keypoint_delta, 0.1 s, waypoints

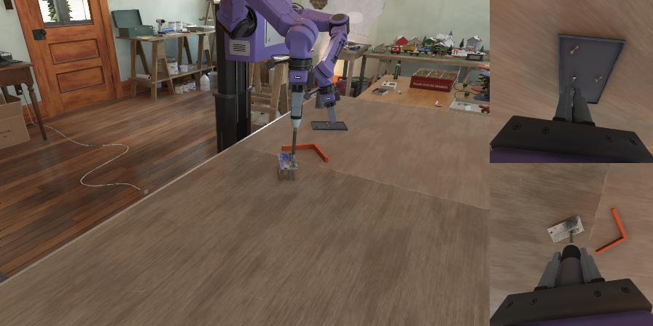R 156 313 988, 0 100 0, 22 0 98, 34. L 379 482 1390, 30 95 -5, 17 0 99, 8. Base. Camera 524, 0 45 89, 100 0 0

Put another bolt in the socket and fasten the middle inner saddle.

R500499499507500536493499471 L500503501501500504499500495 B500500501
